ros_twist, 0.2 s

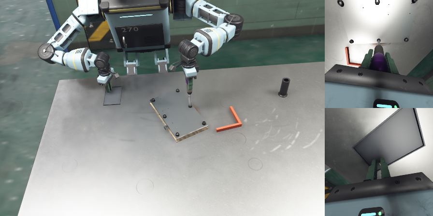R 303 -201 15, 0 0 -100, 93 -37 0, 12. L 504 246 187, 0 0 -100, -99 -17 0, 34. Base. Camera 1749 168 1287, -70 -4 -71, 2 100 -8

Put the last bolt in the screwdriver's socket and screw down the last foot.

right_twist: {linear: {x: 0.000, y: 0.000, z: 0.021}, angular: {x: 0.00, y: 0.00, z: 0.00}}
right_gripper: {position: 0.012}
left_twist: {linear: {x: 0.000, y: 0.000, z: 0.000}, angular: {x: 0.00, y: 0.00, z: 0.00}}
left_gripper: {position: 0.000}
cmd_vel: {linear: {x: 0.000, y: 0.000}, angular: {z: 0.00}}
